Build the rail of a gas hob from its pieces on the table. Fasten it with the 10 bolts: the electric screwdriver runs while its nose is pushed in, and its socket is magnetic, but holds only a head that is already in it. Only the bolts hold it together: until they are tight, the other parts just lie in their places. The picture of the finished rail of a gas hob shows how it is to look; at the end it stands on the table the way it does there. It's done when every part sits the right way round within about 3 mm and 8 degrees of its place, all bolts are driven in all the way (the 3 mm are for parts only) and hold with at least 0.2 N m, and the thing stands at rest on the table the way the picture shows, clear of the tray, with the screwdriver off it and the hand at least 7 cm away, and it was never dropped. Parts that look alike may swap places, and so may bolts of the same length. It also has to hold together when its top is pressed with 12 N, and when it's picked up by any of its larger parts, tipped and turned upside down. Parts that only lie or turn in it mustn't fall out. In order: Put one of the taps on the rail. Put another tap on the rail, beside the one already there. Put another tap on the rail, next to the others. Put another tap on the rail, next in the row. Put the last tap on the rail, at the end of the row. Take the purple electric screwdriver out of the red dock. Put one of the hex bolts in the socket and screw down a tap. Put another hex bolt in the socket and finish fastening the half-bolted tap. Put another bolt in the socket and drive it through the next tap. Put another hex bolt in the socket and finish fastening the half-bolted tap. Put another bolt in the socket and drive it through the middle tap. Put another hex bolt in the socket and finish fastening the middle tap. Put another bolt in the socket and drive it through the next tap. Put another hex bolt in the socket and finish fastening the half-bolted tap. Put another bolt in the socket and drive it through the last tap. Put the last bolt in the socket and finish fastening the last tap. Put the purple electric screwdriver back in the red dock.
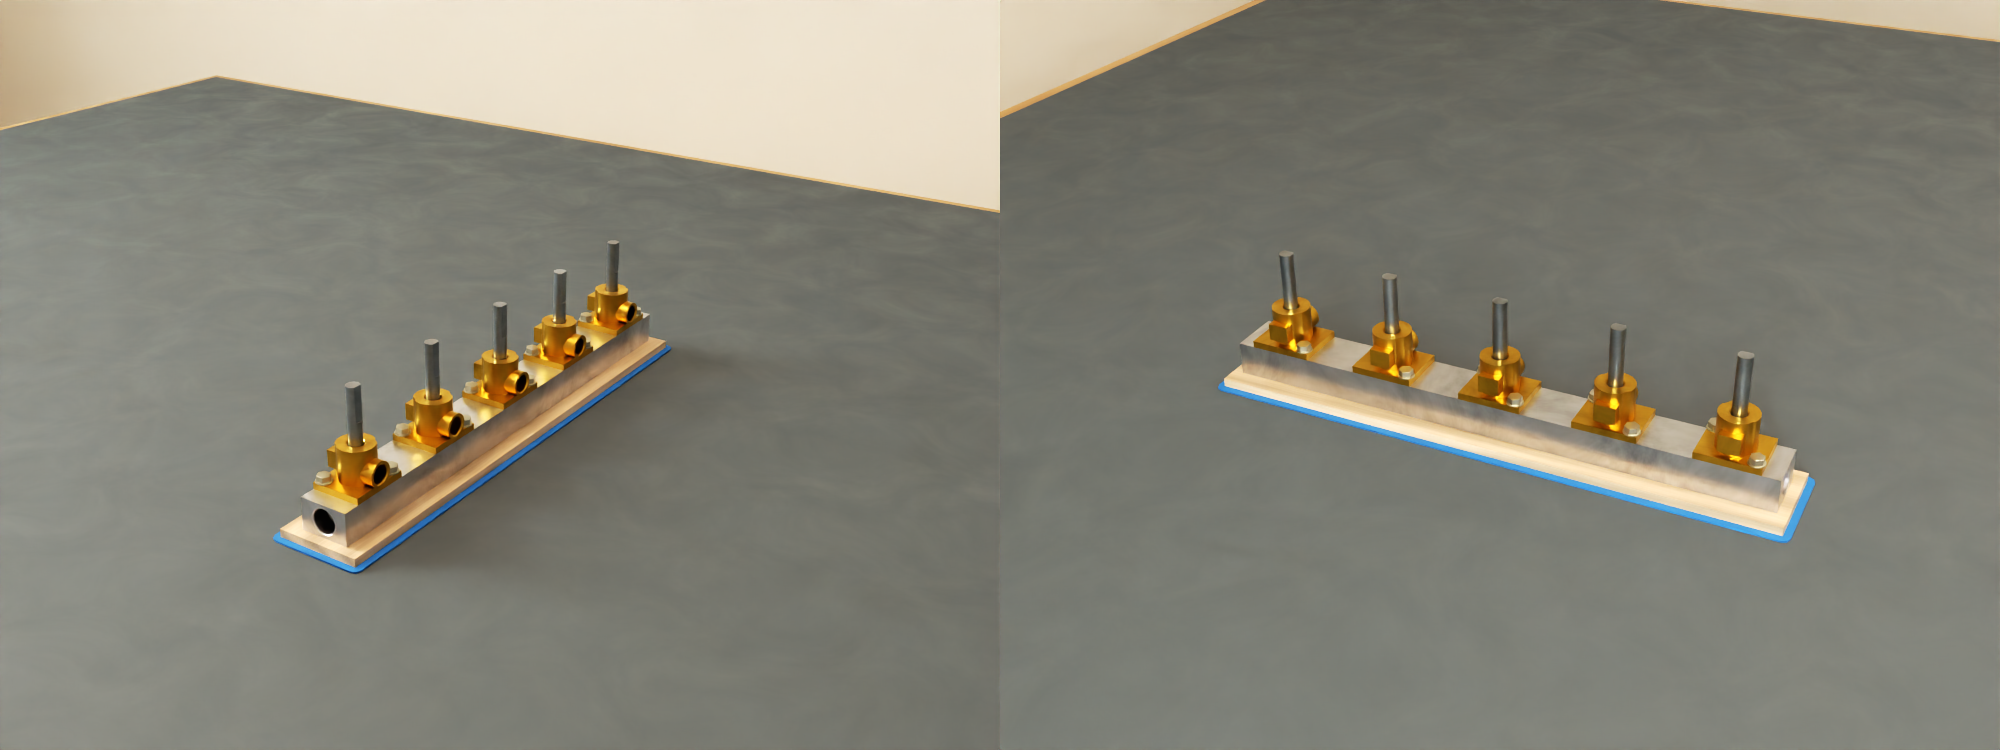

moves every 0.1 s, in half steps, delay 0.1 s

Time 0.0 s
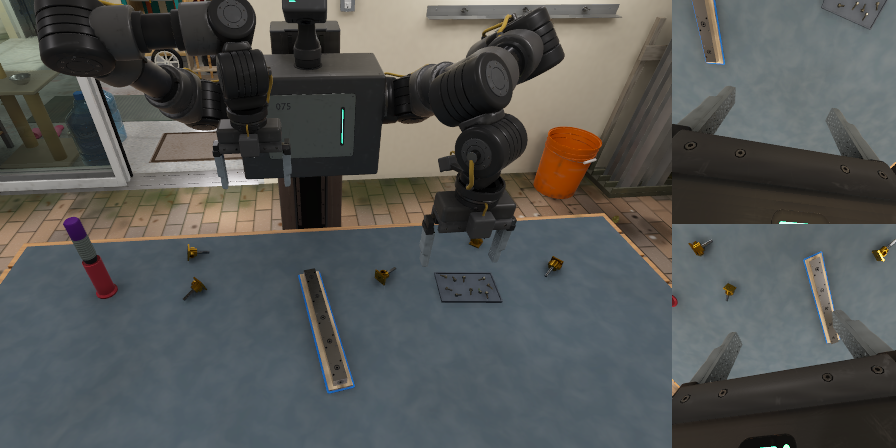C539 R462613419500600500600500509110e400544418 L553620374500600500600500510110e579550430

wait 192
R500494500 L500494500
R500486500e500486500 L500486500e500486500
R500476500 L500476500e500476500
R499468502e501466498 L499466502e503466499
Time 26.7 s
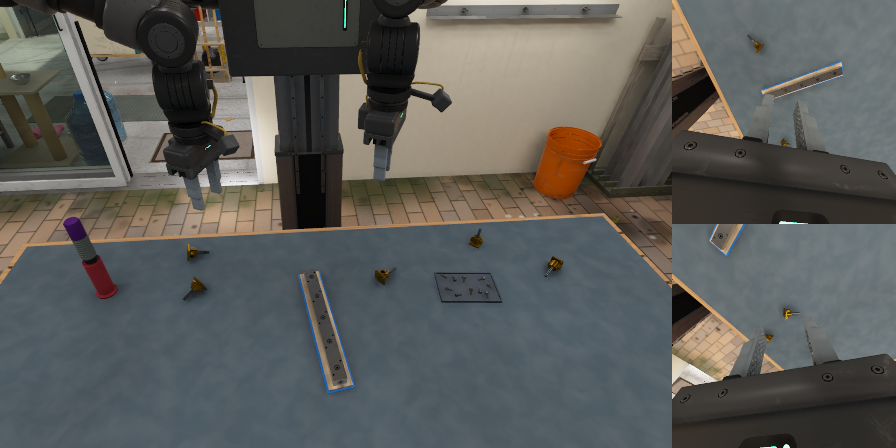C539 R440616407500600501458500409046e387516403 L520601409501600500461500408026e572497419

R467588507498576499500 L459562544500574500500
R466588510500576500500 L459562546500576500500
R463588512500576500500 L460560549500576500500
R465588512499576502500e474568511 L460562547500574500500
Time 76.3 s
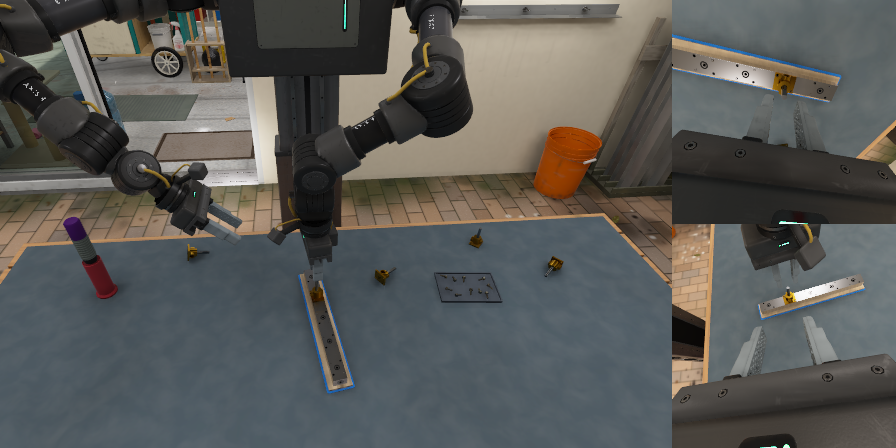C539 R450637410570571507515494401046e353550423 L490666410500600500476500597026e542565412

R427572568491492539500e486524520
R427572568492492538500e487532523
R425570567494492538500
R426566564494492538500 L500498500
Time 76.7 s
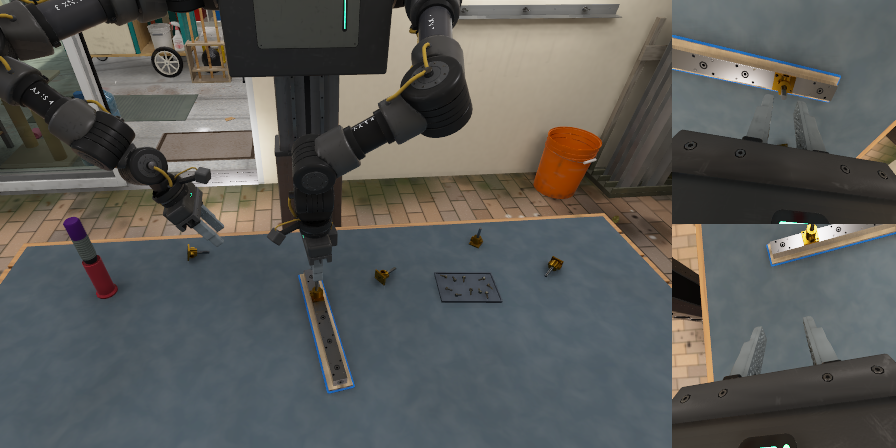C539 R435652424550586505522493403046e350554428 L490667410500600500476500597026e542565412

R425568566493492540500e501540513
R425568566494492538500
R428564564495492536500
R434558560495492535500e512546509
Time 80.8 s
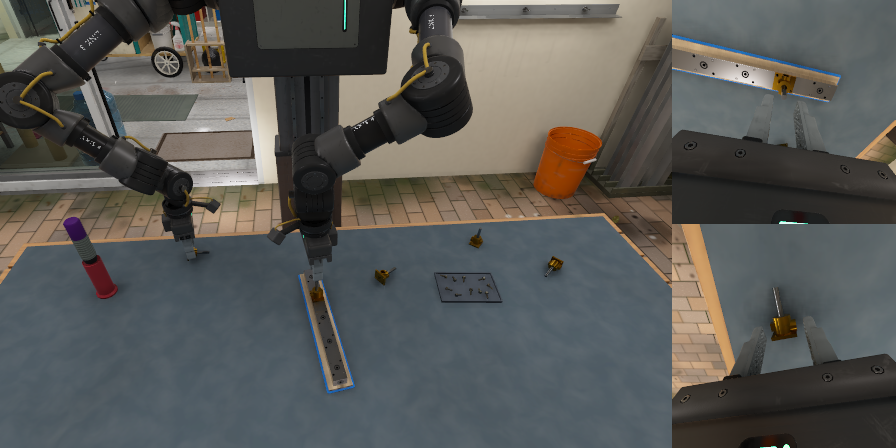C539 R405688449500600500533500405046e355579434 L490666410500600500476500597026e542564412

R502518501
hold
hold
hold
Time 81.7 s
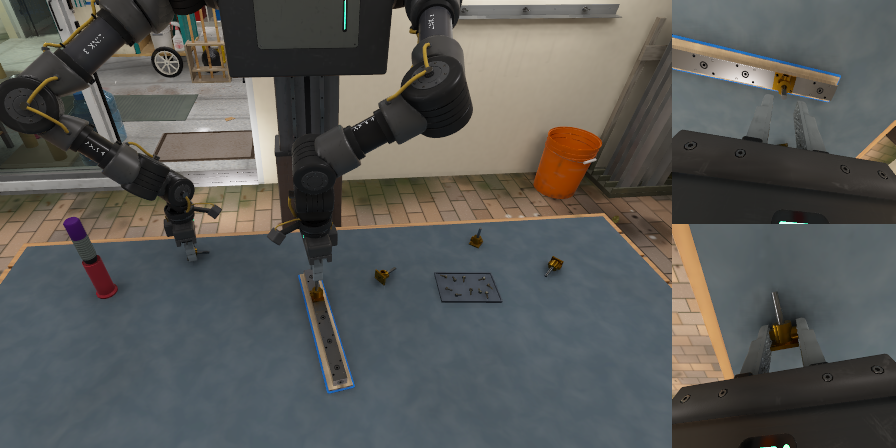C539 R406691449500600500532500405030e356580435 L490666410500600500476500597026e542564412

hold
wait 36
R500492500 L499498502499496502500
R500476500 L497494503498488506500
R506456496500500496500 L494488504495476513500
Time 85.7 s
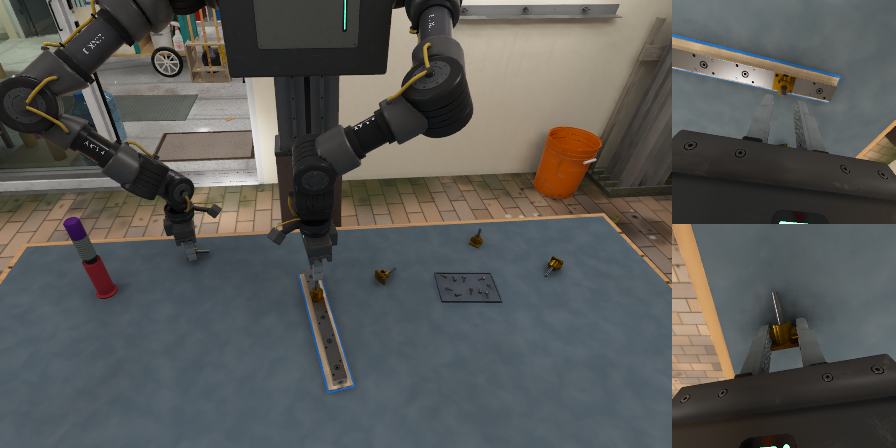C539 R405690449500600500532500405030e356580435 L490666410499600500474500597026e542565412

R524438488500500489500 L491482507492460521500
R544434476499500480500 L487476510493448529500
R566450463499500470500 L483472511495440535500
R577468457500500461500 L484468509496438537500
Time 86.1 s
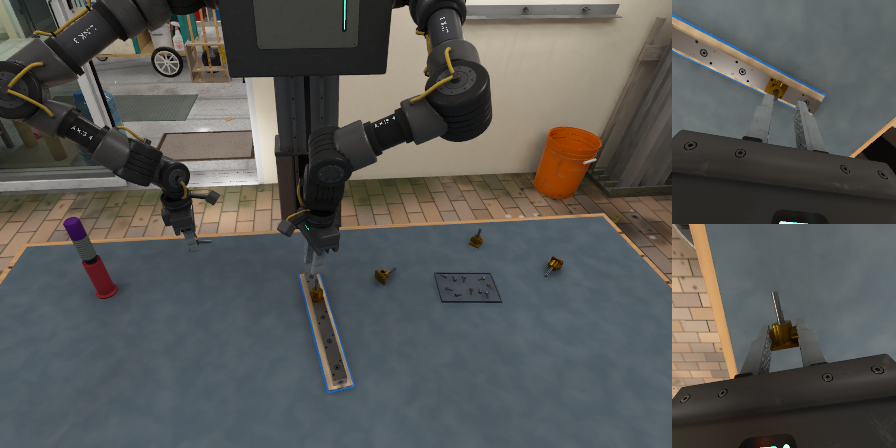C539 R411679446509600500532497405030e352574435 L488662411485599493448498586026e551567413

R585476451499500457500 L480468512499438540500
R585476451498502456500 L482466512503438542500
R585478451498502456500 L482468512506440545500
R585476451498502456500 L483468511510442547500
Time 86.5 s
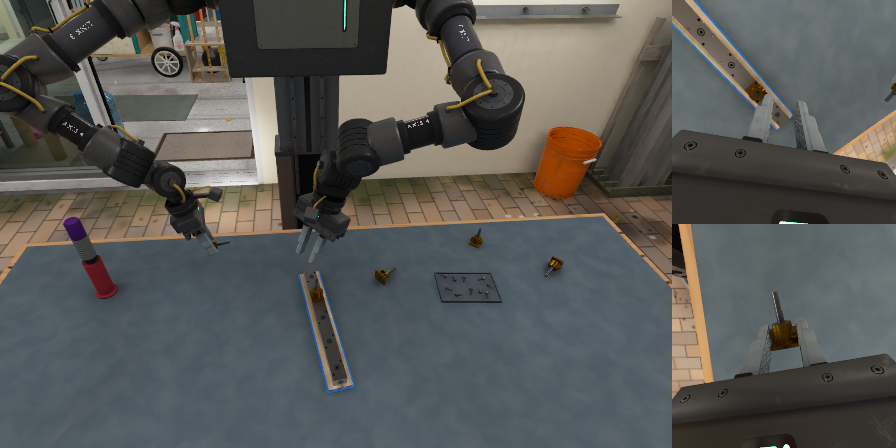C539 R427674437536593499529488405030e350572436 L484656414464592482420480557026e567573417

R584476453498500456500 L486470509511448545500
R584476453498500456500e518516492 L486470509512454541500
R584478455499502457500 L488476508512464535500
R583476453499502459500 L489480506510472530500
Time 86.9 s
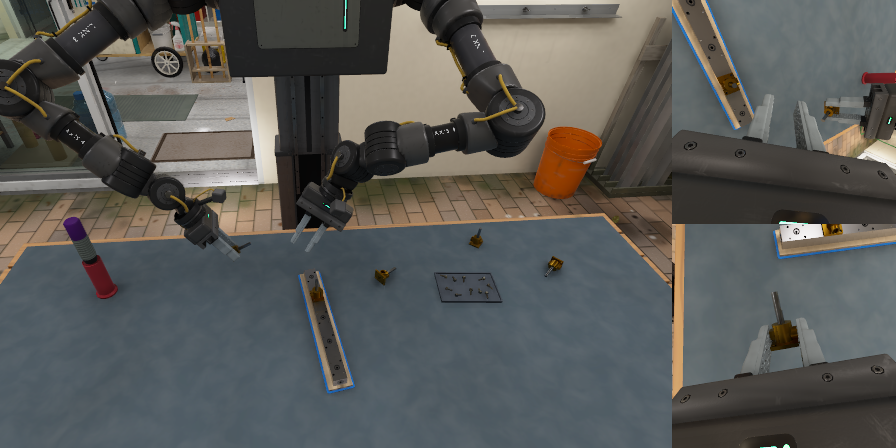C539 R444669428561579498524479405030e352574436 L481650416447580473416453525026e581582426

R582476454499502459500 L494488504507480522500
R579474456497500458500 L497490503505488515500
R575476456499500459500
R566478461499500463500
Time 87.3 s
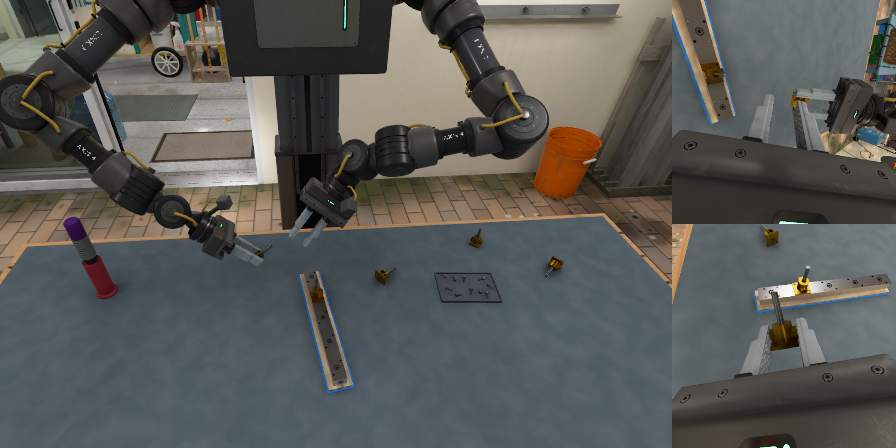C539 R460665419581559497517473405030e357580434 L480647416440574470420440512026e587588433

R558482467499502470500
R544486474499502476500
R531488480498502482500 L499500502
R520492488500500489500
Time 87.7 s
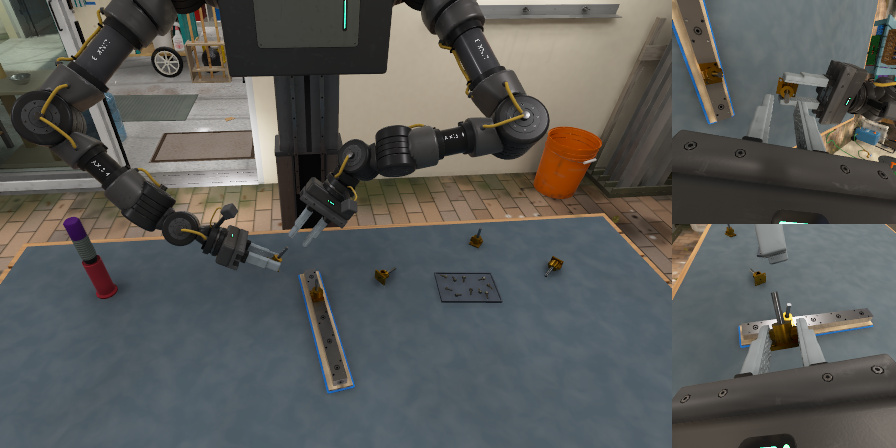C539 R470661412591542497511470405030e364587433 L480647416440574470421440512026e587588433

hold
R503500499
hold
hold
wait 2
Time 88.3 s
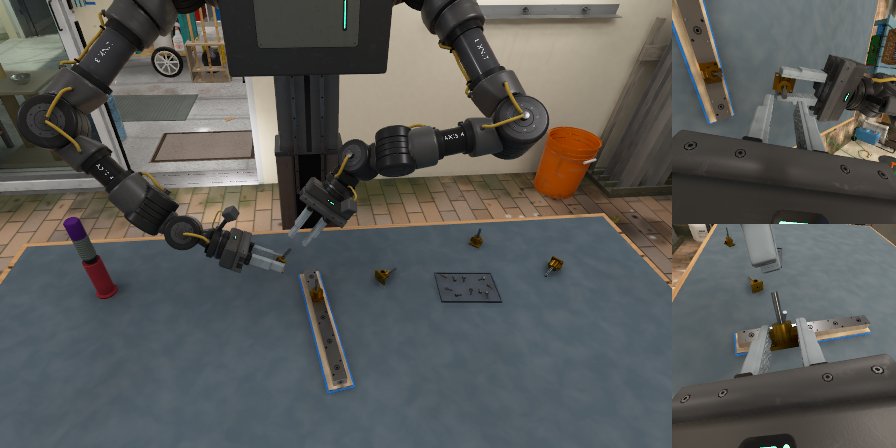C539 R472661411592539497510470405030e366589433 L480647416440574470421440512026e587588433

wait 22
L498502499
L491510496
L483518494
L479524492
L478528489
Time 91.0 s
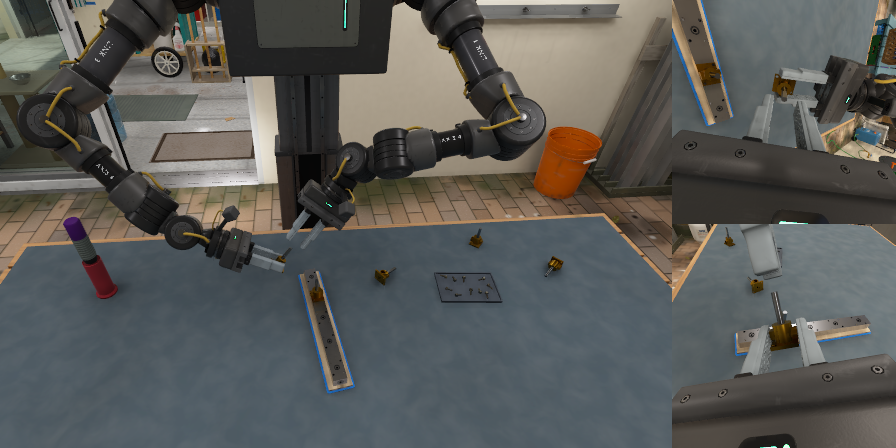C539 R472661411592539497510470405030e366589433 L478649416440574470421440512026e585589433

L478528489502502501500
L478524489
L484520492500500500500
L487514495500500500474
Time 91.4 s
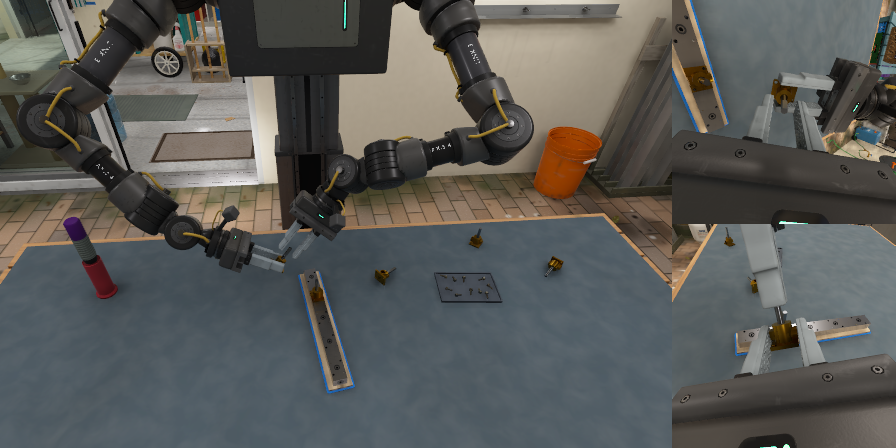C539 R472661411592539497510470405030e366589433 L474655413439574471421440512026e580593433

hold
hold
hold
hold
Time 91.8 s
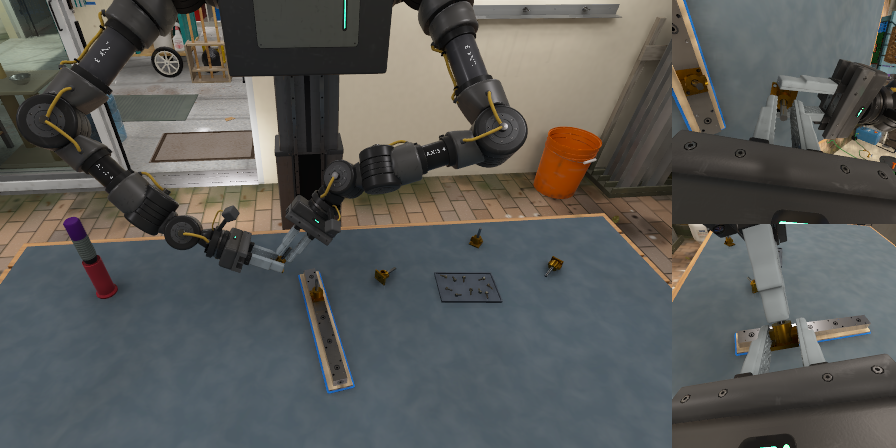C539 R472661411592539497510470405030e366589433 L472656413439574472421440512010e579593433

L500500500
R500498500500500500516
hold
hold
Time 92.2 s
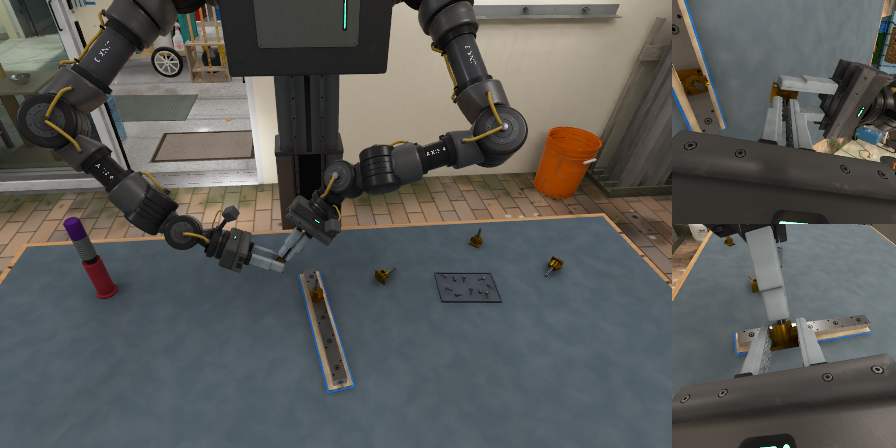C539 R472660411592539497510470405035e366589432 L472656413439574472421440512007e579593433

hold
R497500501 L504500500498500499500
R485496501 L517506500497502497500
R470488501 L528512504497508492500
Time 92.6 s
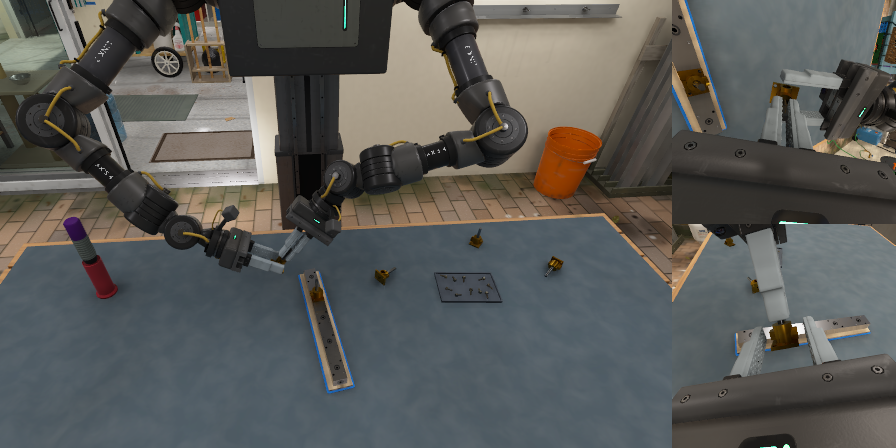C539 R471660411592539497510470405046e365588433 L474657413440575471420441513007e579593434

R450478502 L531516510491520479500
R437474502 L528518517487534467500
R429474501 L521518519484546457500
R430476499 L518516520486552454500
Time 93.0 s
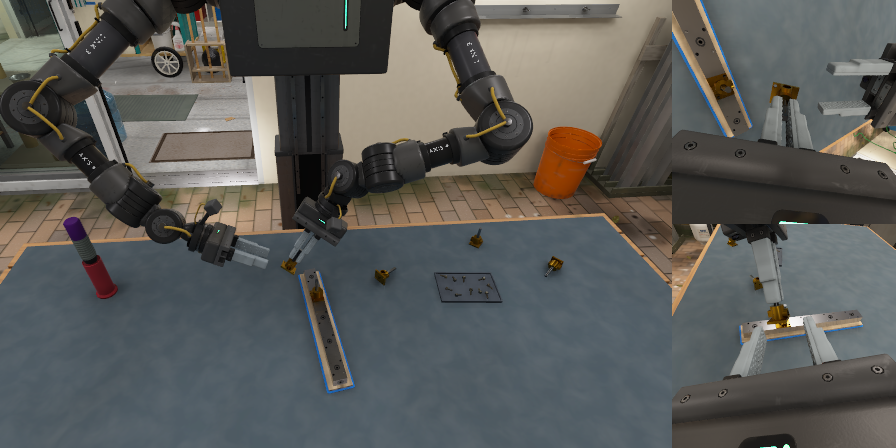C539 R462656411592540497510470405046e359584435 L479660415447581475416455529007e579590431

R439480498501500498500 L515514521488554454500
R452484497 L517514524491556456500e419448448
R465490497 L519516524495558457500
R479492498 L517514522497558458500
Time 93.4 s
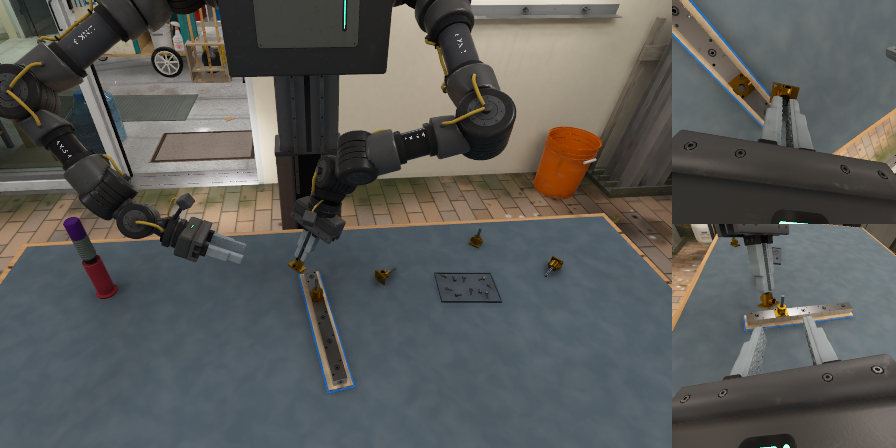C539 R451653411592539497509470405046e351577439 L482663419466593484424483563007e567581421

R487496499 L517516524501560460500
L515518523502558462500
L515524521507556466500
R502500501 L514528518506550472500
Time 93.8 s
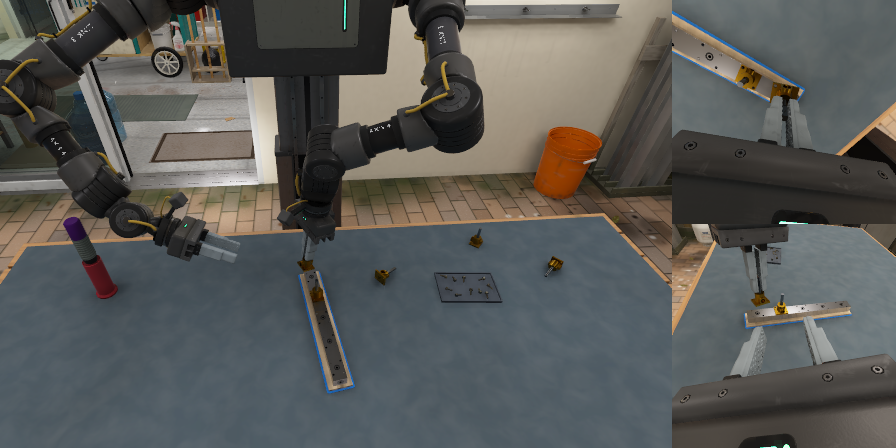C539 R448652411592539497509470405046e349576440 L485667424490599495456500590007e547573415

L511536515506538479500
L506538511505526487500
L503536508
L501526503501504498500
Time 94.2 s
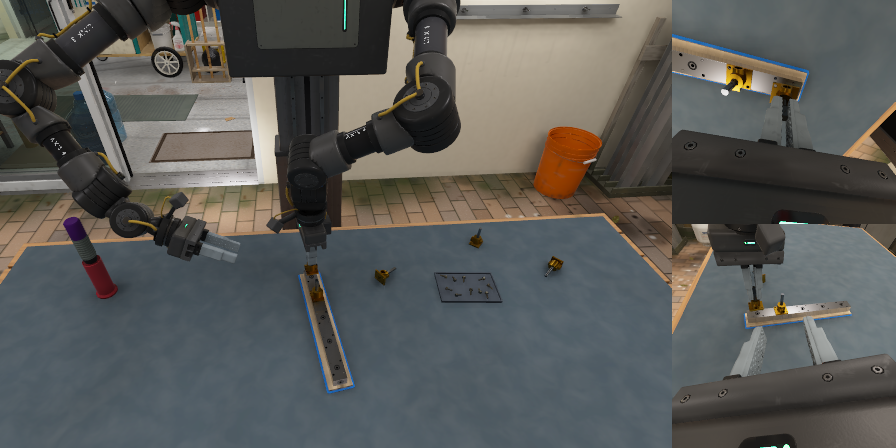C539 R448652411592539497509470405046e349576440 L487674426500600500475500597007e540574416

hold
L500504500
L500500500500500500500
hold
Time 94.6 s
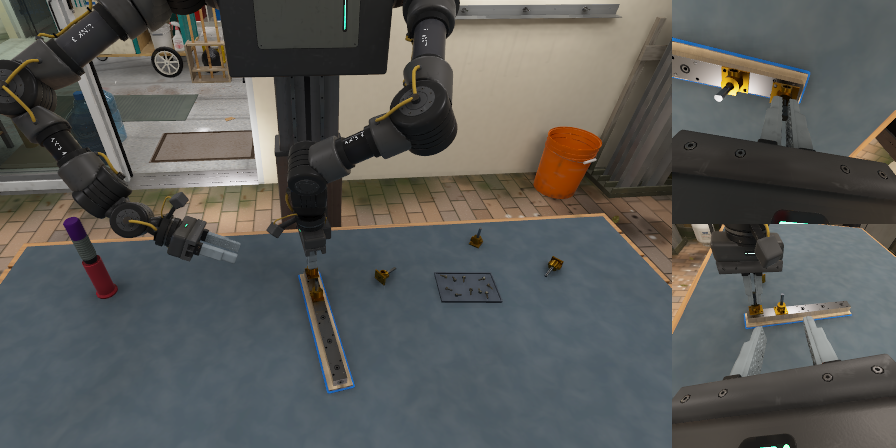C539 R448652411592539497509470405046e349576440 L487676426500600500475500597007e539576417

hold
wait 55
L500504500
L502508501501500498500
L502510501
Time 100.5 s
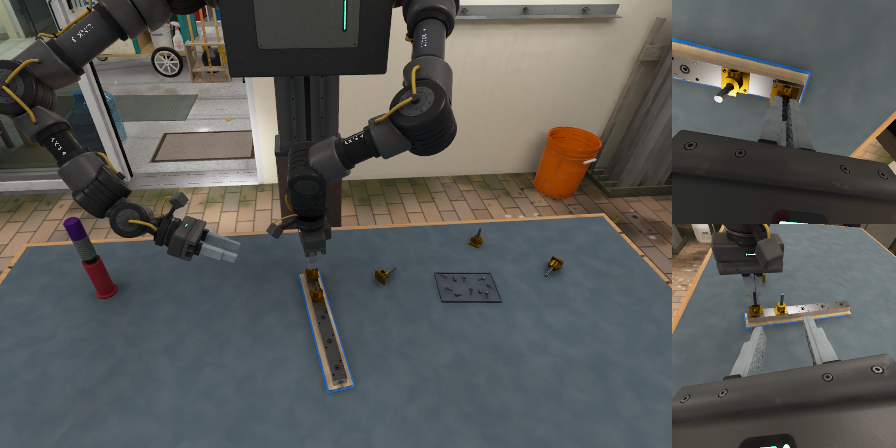C539 R448652411592539497509470405046e349576440 L487677426500600500475500597007e539576417

L500508500
L500506500
L500504500
hold
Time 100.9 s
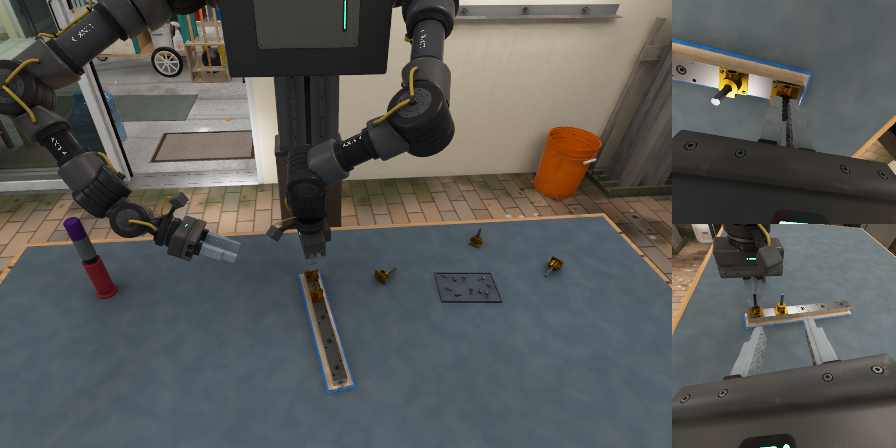C539 R448652411592539497509470405046e349576440 L487678426501600500475500597007e538577418

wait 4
L500504500500500500500
hold
L498504499
L497502497
L497502492500500500500
L499502491
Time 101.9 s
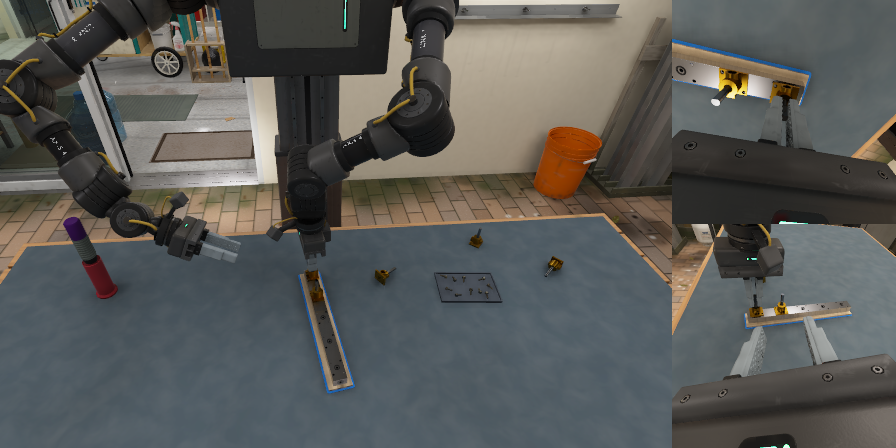C539 R448652411592539497509470405046e349576440 L487678426501600501475500597007e538577418

L500502494500498500500
L503502499
L500502504500500500500
L501502509498504499500
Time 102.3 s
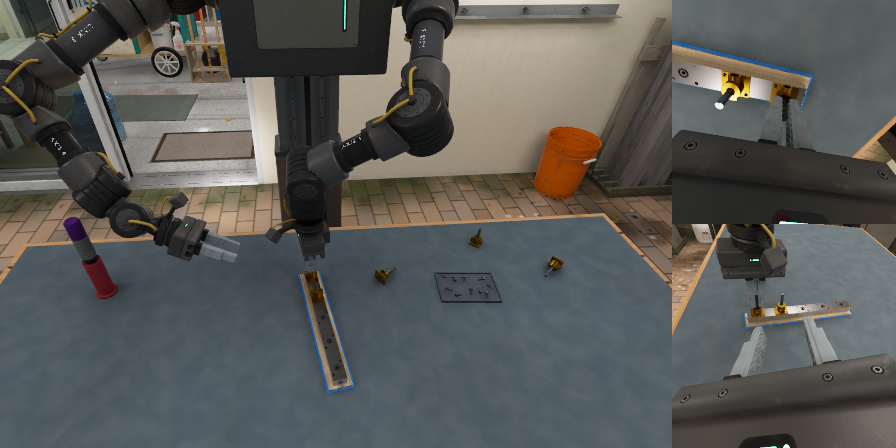C539 R448652411592539497509470405046e349576440 L486678425501600501475499597007e538577418

L497502507
L493502502502500501500
L500502500504496501500
L506502500
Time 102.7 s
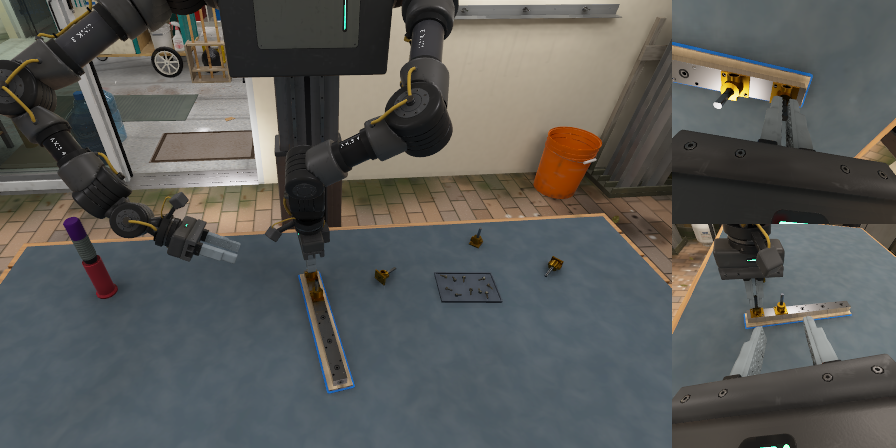C539 R448652411592539497509470405046e349576440 L486678425502600500476500597007e537577418

L504502500
L497502497500502500500
L499502502
L502502507498504499500
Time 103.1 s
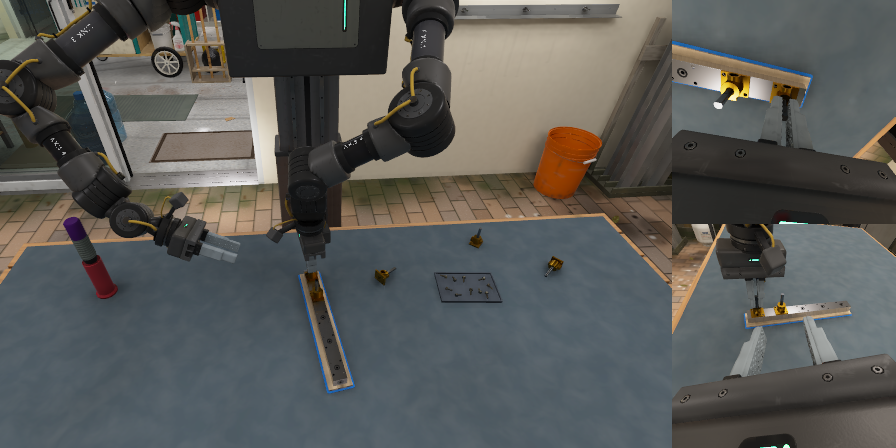C539 R448652411592539497509470405046e349576440 L487679425501600501475499597007e537577418

L505502504500502500500
L503502497503500499500
L498502499503496499500
L494502504
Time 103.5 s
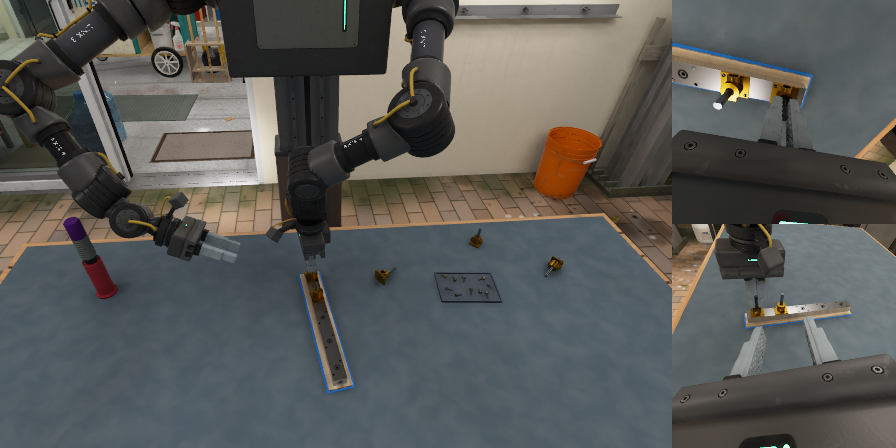C539 R448652411592539497509470405046e349576440 L487679425500600501476499597007e538577418

hold
L499502502
L499502502502502501500
hold
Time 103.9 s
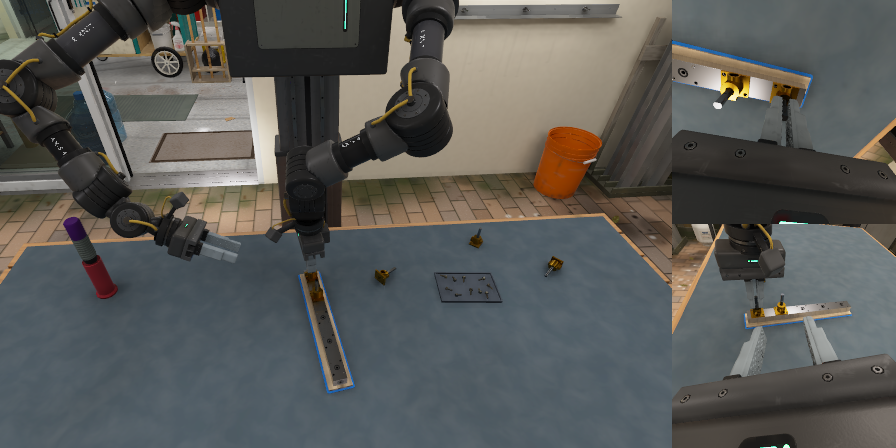C539 R448652411592539497509470405046e349576440 L486679425501600500475500597007e537577418

hold
hold
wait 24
L499502502500500500519
hold
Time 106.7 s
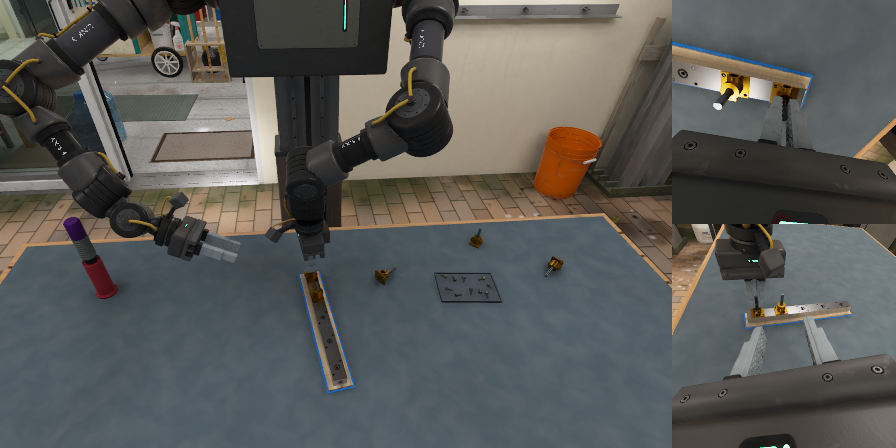C539 R448652411592539497509470405046e349576440 L486679425501600500476500597007e537577418

hold
hold
hold
hold
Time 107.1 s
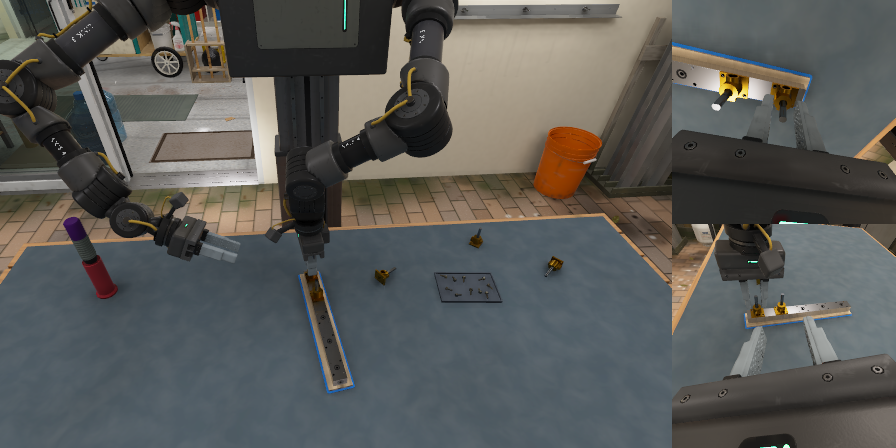C539 R448652411592539497509470405046e349576440 L486679426501600500476500597026e537578418

L502492501
L502478501
L506458500500496500500
L516438504500492500500
L539440511500480500500
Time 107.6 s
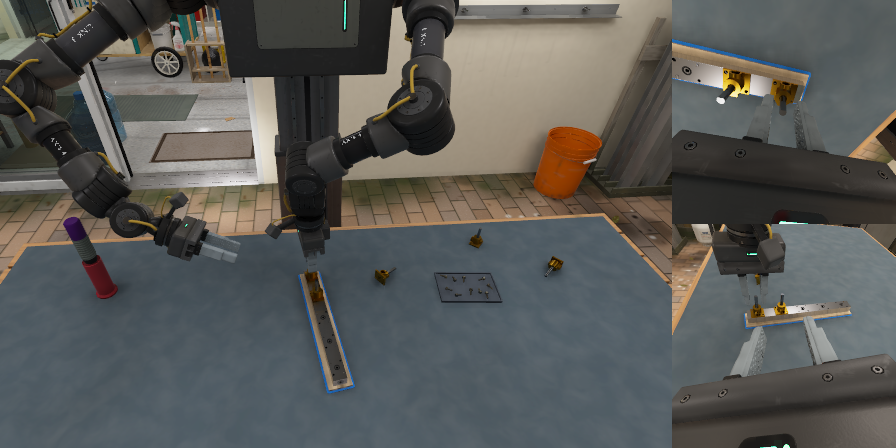C539 R448652411592539497509470405046e349576440 L487675426501600500475500597026e538575417

L570464523500462500500
L597492533500446500500
L610506536500440500500
L612508537500440500500e609512516
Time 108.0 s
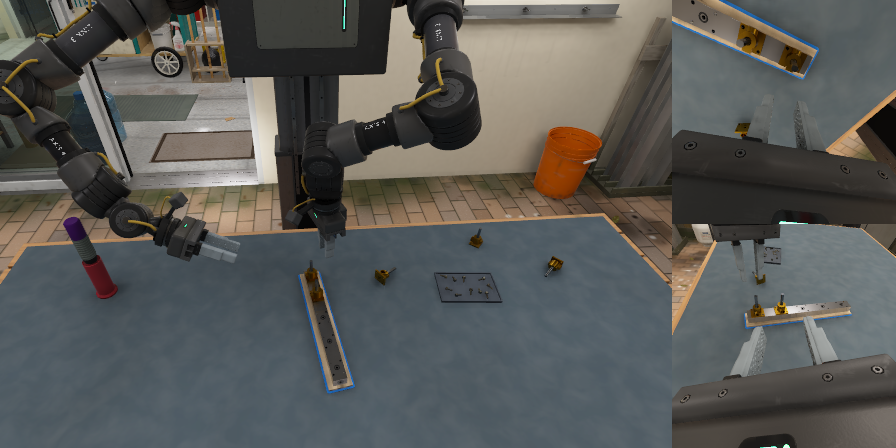C539 R448652411592539497509470405046e349576440 L498667429501600500454500589026e551572415

L610508538500440500500
L605506538501442498500
L606506537501442498500
L606506537500442500500
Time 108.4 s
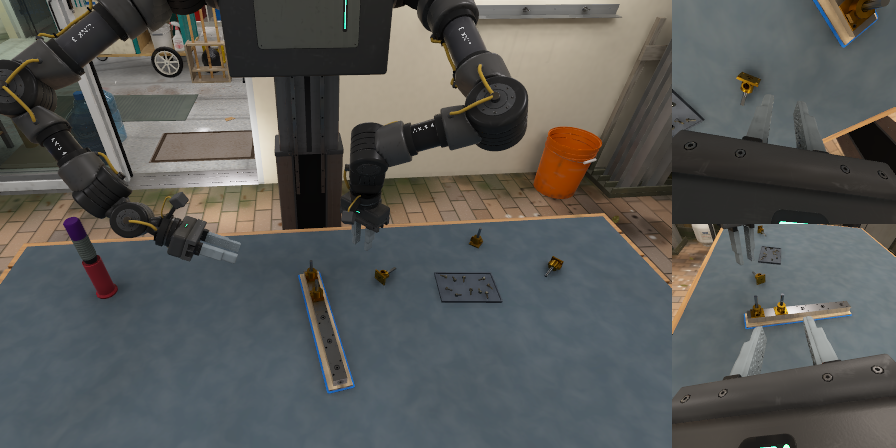C539 R448652411592539497509470405046e349576440 L520668437500600500422500563026e573575419

L608506537500440500500
L606504537500442500500
L606504537500442500500
L605504538500442500500e613482580
